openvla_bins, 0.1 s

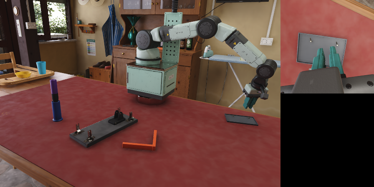R 562 62 1074, -6 78 62, 100 1 8, 14. Camera 1240, 2 -94 -33

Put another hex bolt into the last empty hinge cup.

133 132 132 129 126 126 38
